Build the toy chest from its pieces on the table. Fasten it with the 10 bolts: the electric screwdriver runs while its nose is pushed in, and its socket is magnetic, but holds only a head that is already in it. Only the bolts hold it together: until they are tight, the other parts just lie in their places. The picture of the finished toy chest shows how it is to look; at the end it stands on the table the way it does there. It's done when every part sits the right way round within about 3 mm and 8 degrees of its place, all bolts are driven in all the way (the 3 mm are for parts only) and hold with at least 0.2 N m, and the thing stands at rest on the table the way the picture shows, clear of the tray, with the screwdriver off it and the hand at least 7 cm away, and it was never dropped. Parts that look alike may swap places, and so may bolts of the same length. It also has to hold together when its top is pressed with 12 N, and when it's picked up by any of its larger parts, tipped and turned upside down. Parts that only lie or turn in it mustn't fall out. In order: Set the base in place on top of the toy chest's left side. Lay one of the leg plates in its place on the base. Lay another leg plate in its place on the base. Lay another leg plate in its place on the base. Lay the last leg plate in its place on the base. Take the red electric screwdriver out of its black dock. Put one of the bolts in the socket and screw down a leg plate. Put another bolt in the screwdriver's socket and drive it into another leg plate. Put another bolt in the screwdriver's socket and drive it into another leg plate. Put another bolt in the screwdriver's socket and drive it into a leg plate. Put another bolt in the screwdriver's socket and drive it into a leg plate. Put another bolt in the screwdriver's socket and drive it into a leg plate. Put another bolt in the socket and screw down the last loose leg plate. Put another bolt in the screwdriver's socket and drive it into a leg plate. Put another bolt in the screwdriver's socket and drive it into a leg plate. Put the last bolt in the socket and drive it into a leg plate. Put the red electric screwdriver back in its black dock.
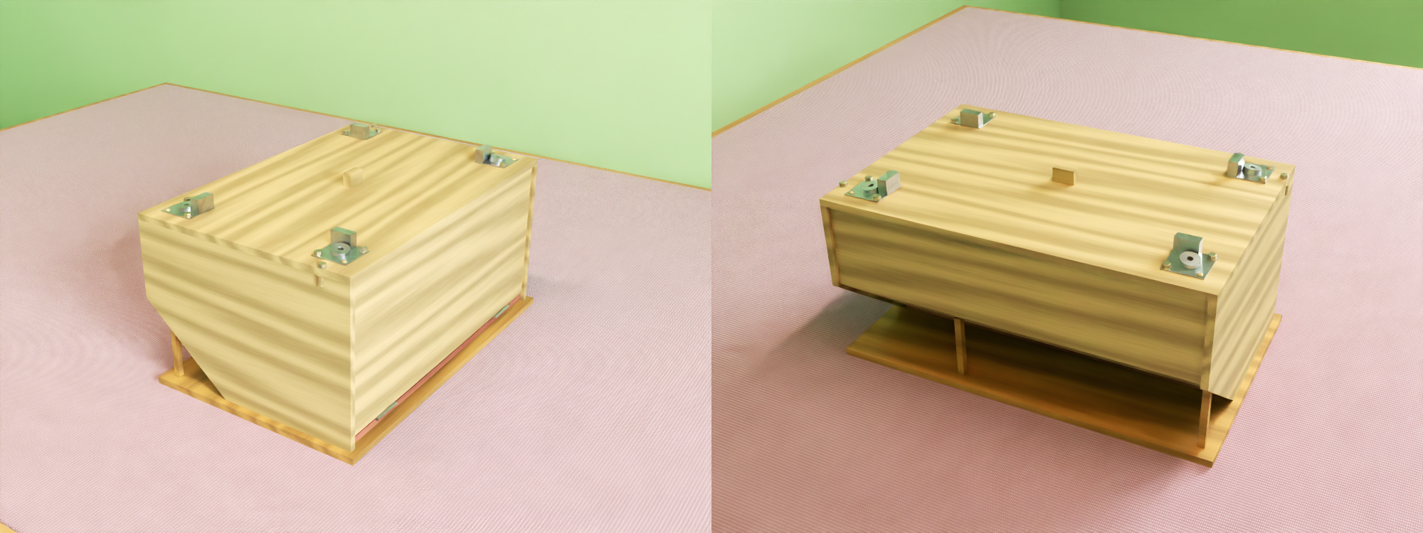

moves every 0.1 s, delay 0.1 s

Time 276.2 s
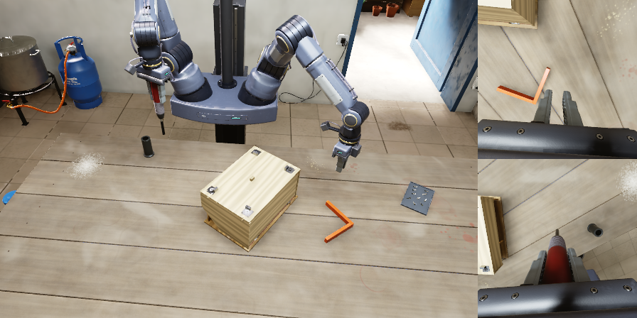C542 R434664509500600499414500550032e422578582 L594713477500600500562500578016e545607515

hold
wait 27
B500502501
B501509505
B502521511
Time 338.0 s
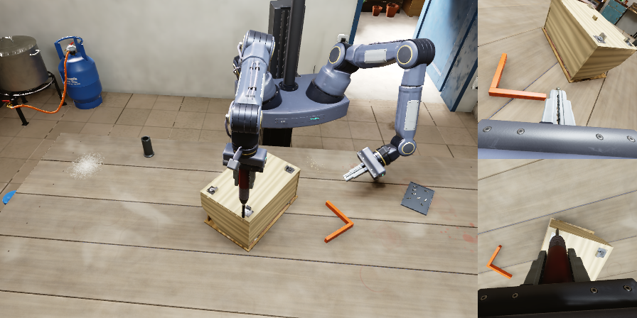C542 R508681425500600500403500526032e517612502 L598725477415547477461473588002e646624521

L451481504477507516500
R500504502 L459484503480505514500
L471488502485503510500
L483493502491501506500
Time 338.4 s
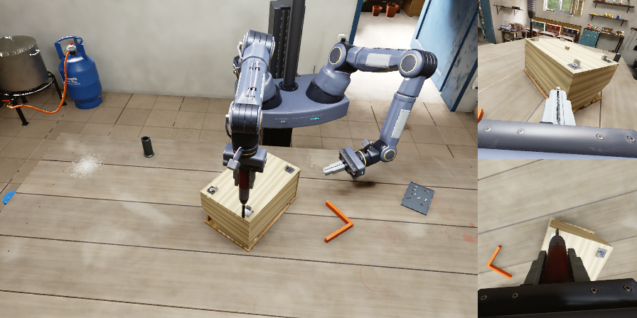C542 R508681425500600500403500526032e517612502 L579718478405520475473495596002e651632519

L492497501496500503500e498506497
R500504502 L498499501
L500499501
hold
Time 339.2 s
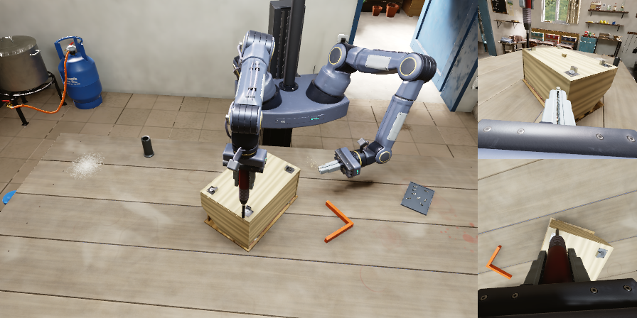C542 R508681425500600500403500526032e517612502 L577717478405516474473499596002e651635518

hold
hold
hold
hold
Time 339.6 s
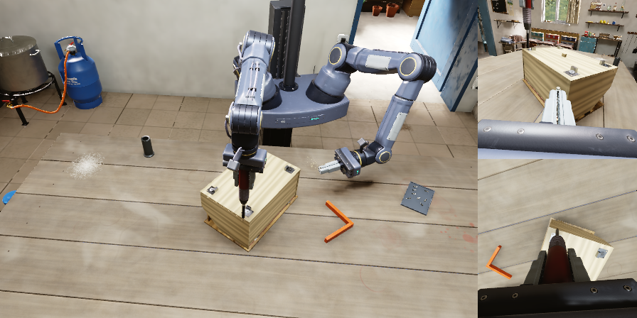C542 R508682425500600500403500526032e517612502 L577717478405516474473499596002e651635518

hold
hold
hold
hold
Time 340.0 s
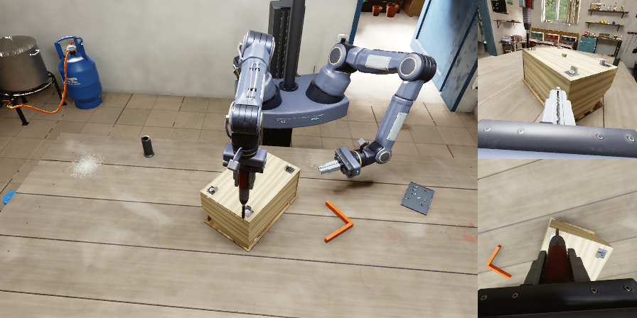C542 R508682425500600500403500525032e517612502 L577717478405516474473499596002e651635518

hold
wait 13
R500502502
R500497502
R500491503
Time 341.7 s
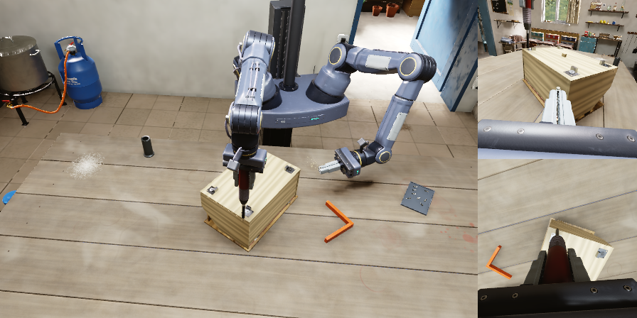C542 R508682425500600500403500526032e517612502 L577717478405516474473499596002e651635518

R505483505
R511474510
R523476518
R532482526e519476521
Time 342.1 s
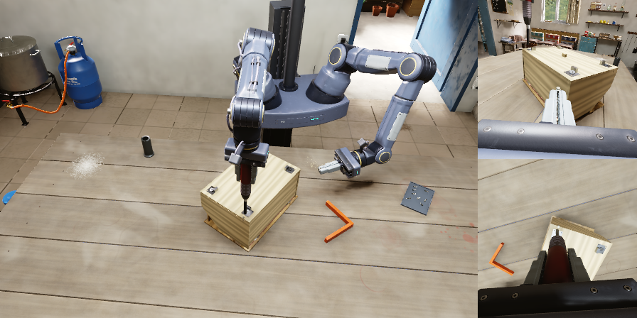C542 R510676427501600500403500526032e517609504 L576717478405516474474499596002e651635518

R539484530
R540485531
R540486532
R539487532
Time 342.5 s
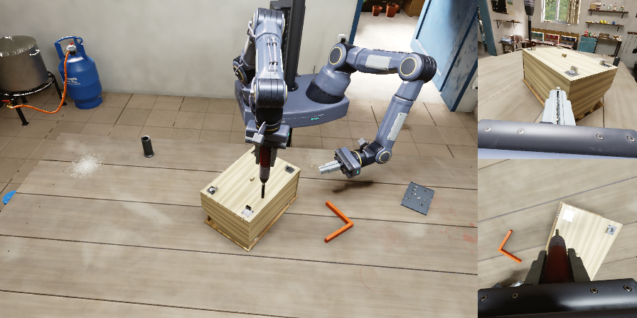C542 R525669438500600500403500526032e525598516 L577717478405516474474499596002e651635518

R541489533
R540491532501499500500
R542493533
R541494533
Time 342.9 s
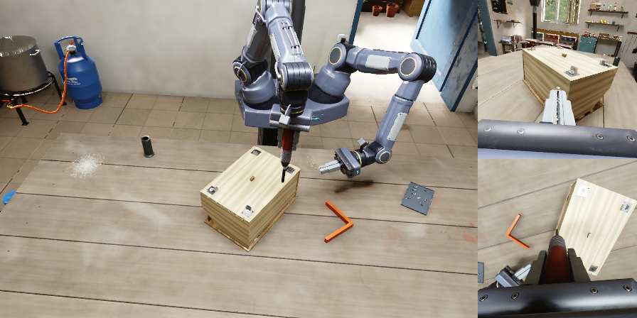C542 R542665451500600501403500525032e530591527 L577717478405516474474499596002e651635518

R541497533
R540498532
R540499532e515495519
R540500532
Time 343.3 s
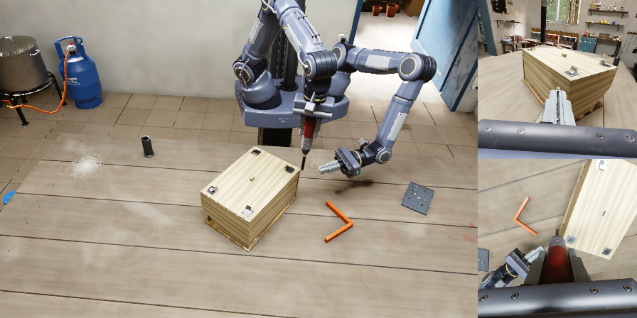C542 R559664465500600501403500525032e534587536 L577717478405516474474499596002e651635518

R536501528
R531502524
R519505516
R508507508
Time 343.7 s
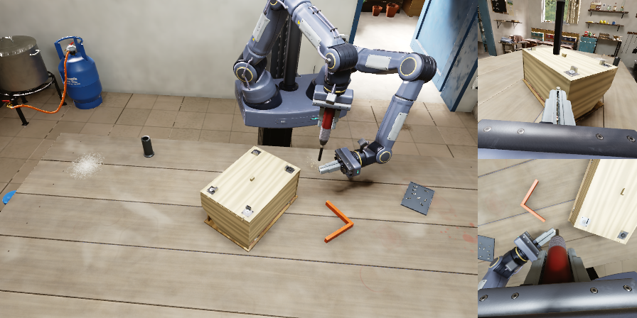C542 R575665476501600501403500525032e540585543 L577717478405516474474499596002e651635518

R501504503
R499500501
hold
hold
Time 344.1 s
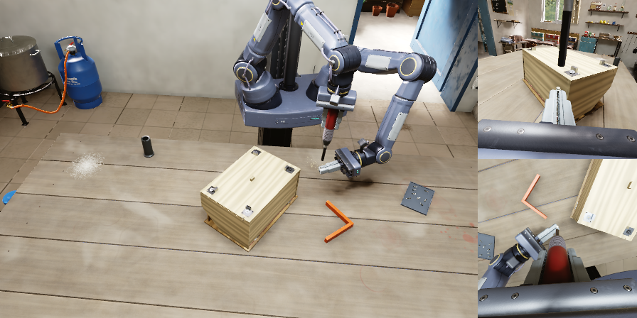C542 R577668478501600501403500525032e541586543 L577717478405516474473499596002e651635518

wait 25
R499501501
R500505501
R500511501
R499515501
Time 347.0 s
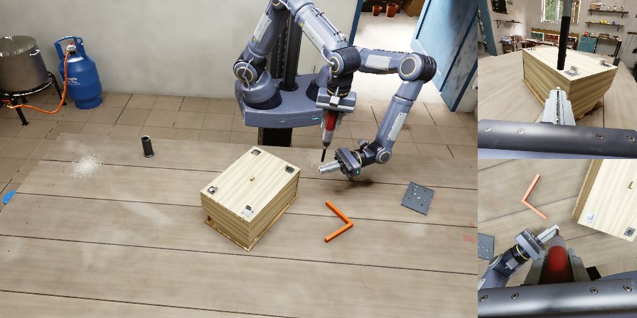C542 R577669478501600501403500525032e541586543 L577717478405516474473499596002e651635518

R499513501
R499509501
R499505501
R499503501
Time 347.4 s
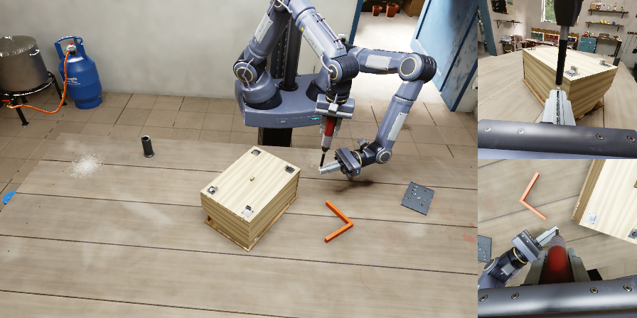C542 R577675478501600501403500525032e542587542 L577717478405516474473499596002e651635518

hold
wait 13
R499499501
R499500501
R499502502
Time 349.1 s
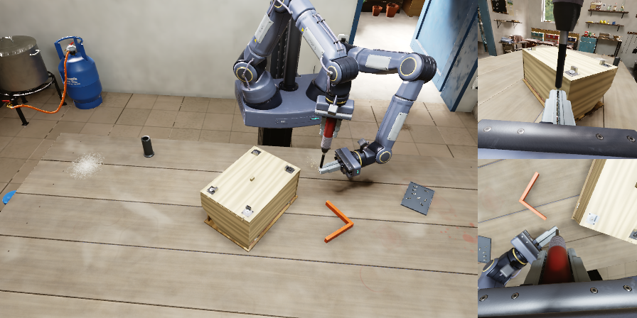C542 R577676478501600501403500525032e543587542 L577717478405516474473499596002e651635518

R499503502
R499503501
R499504501
R499505501
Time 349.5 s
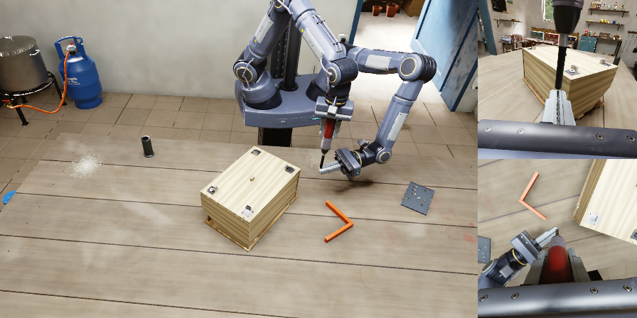C542 R577677478501600501403501525032e543587541 L577717478405516474473499596002e651635518

R499506502
R499505502 L499496501
hold
hold
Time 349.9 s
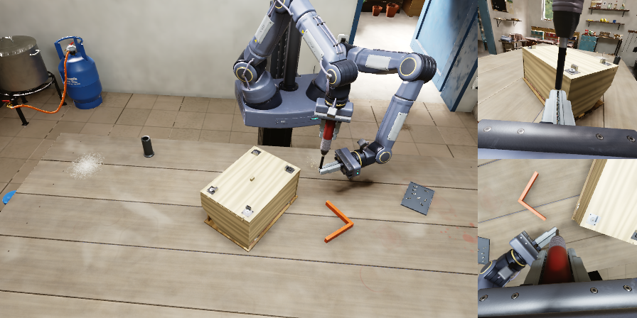C542 R577678478501600501403500525032e543587541 L577717478405516474474499596002e651635518

hold
hold
R499500501
R499499501
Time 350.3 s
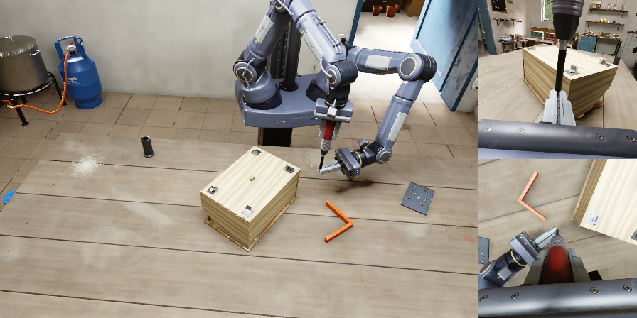C542 R577678478500600501403500525032e543587541 L577717478405516474474499596002e651635518

R499498501
hold
hold
R500500501
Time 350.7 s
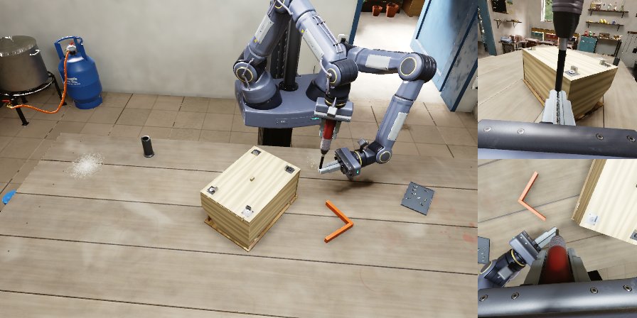C542 R577678478501600501403500525032e543587541 L577717478405516474474499596002e651635518

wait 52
L499499501500500500515
L499499501500500500512
hold
hold
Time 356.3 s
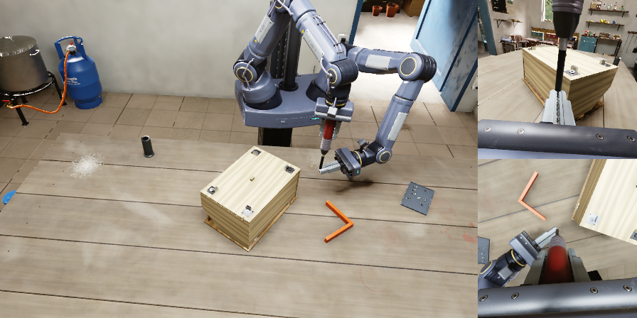C542 R577678478500600501403500525032e543587541 L577717478405516474473499596002e651635518

hold
hold
R499497501 L501500501
R499492502 L505500502
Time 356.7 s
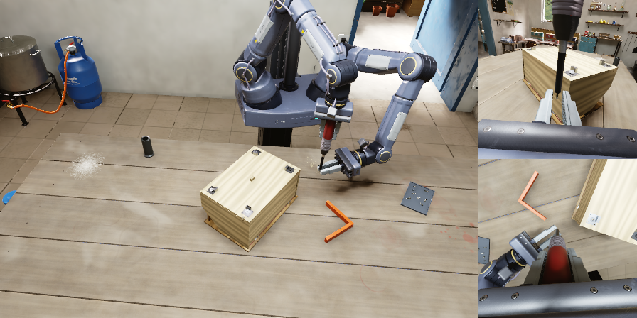C542 R577678478501600501403500525032e543587541 L577717478405516474474499596014e651635518

R496487503 L512501504
R486484509 L521502507
R473484516 L527502508
R463486522 L523503505503500498500
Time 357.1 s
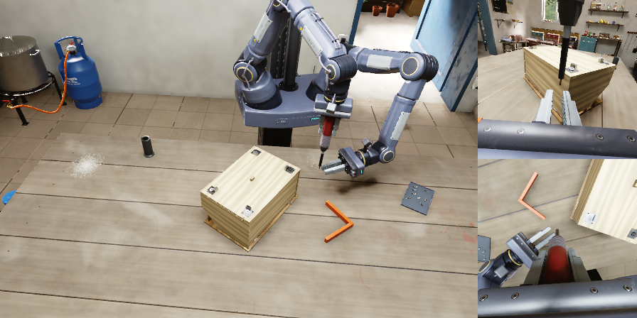C542 R575674480501600501403500525032e540585543 L582718479405516474473499596014e653635519

R457488526 L518505501507499496500
R453491528500500500500e460486525 L524508498514497492500
R454494528 L535512497520495488500
R455497529 L543514497524493486500
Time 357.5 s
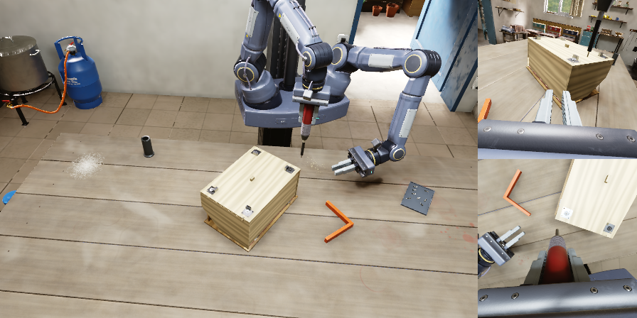C542 R558670489501600501403501525032e524579553 L592720480406524474471490595014e655632521

R453499529 L547515497526491485503
R454502527 L547514497525490484500e482483499
R455504526 L547515497524488484500
R460505523 L547514496523486483495
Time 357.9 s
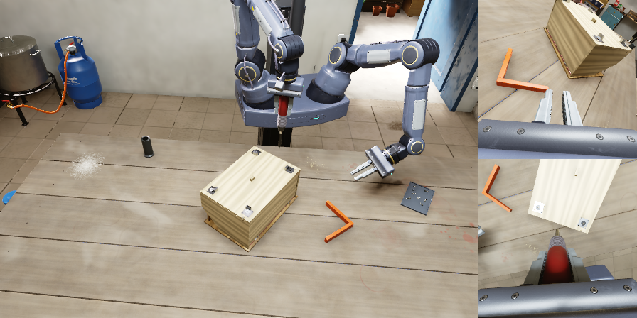C542 R539670501501600501403501525032e502578562 L612726479418552477455465582017e650624522

R468504520 L549514497523485483500
R479505514 L550514496522483482500
R490507507 L550515497520482482496
R497508503 L550514497518481482500
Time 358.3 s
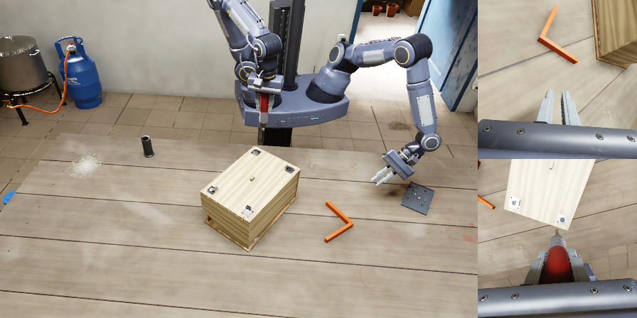C542 R525673509501600501403501525032e482583566 L632732477438576483430455556012e643621520

R499507502 L551513497517479482500
R499504501499500500500 L551512497515479481500e478514486
L551511497513478480500
L551512497512478480500
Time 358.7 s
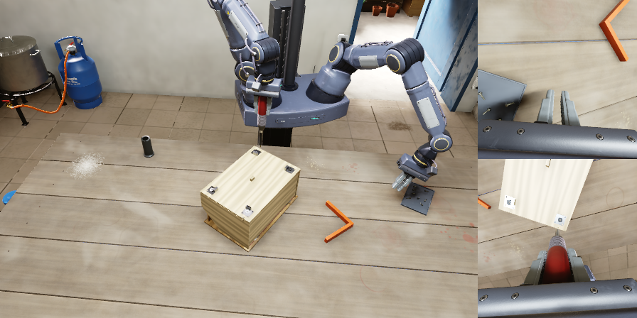C542 R524676509501600501403501525032e483582566 L654738476464593490408466522011e635625516

L549512497510478480500
R501498501 L543512498507481482500
L533512499505485486500
L520512501503491492500
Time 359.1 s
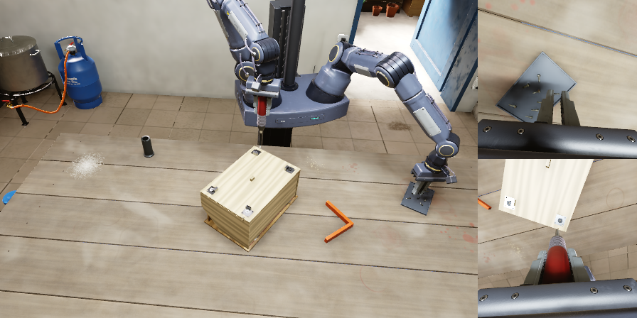C542 R524676509501600500403501525032e483582566 L674743474492600498401492489011e629634510

L508511501501496496500
hold
L499502500
hold
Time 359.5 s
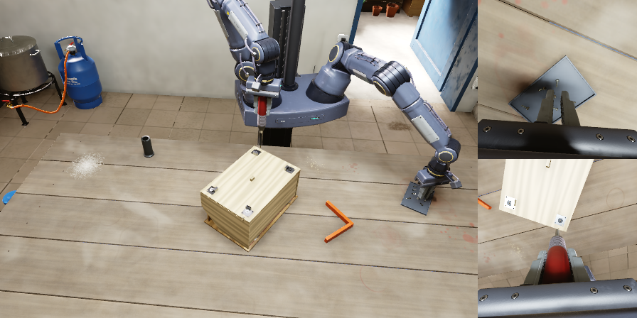C542 R524676509501600500403501525032e483582566 L679747474500600500402500480011e628640508

hold
hold
hold
hold
hold
hold
hold
hold
L500499501
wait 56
L500500501
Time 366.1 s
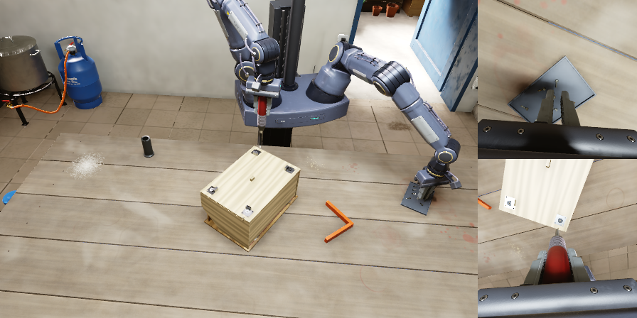C542 R524676509501600500403501525032e483582566 L679747474500600500402500481011e628640508

R498500501 L500505501
R497501501 L501510501
R497501501 L501514501499501500500
R499501501 L502514501
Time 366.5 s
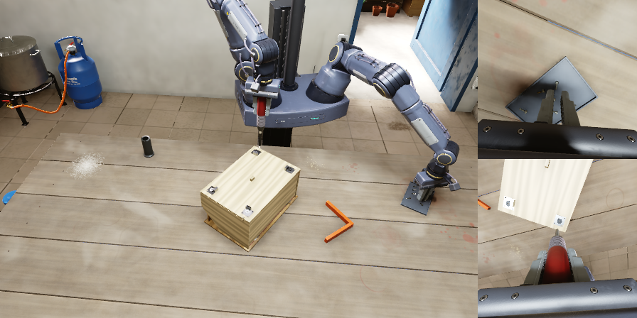C542 R523677509501600500403501525032e483582566 L679750474500600500402500481011e628641508

R500501501 L502511501
R500501501 L500507501
L500504500
R500500501 L500503501
